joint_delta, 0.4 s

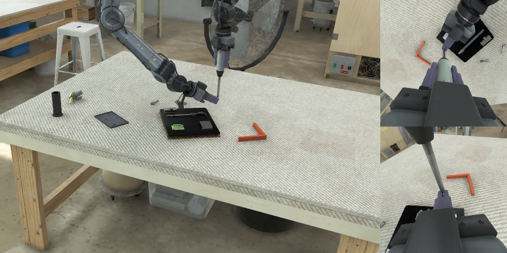R joints 25 25 -66 61 -22 20 20, 459 -15 916, 28 84 -46, 95 -31 0, 2. L joints 81 6 -107 81 -71 -7 75, 461 0 1083, 1 1 -100, -100 0 -1, 35. Torso joints 682. Base. Camera 1672 -1291 1663, -65 61 -45, 66 75 6

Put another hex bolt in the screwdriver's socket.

R502498500497500500500509 L499501501499501503498466 B500500500
